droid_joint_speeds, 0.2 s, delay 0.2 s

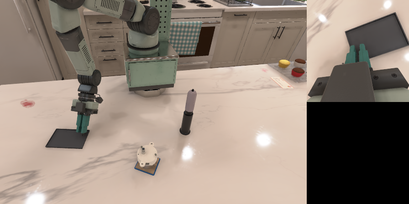R joints 50 60 -6 131 -29 -53 -1, 306 -340 34, 59 -25 -77, -39 -92 0, 11. Camera 847 -150 596, -76 16 -63, 19 98 2

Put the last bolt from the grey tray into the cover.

[-0.02, 0.07, 0.01, -0.02, 0.10, -0.04, -0.01, 0.88]
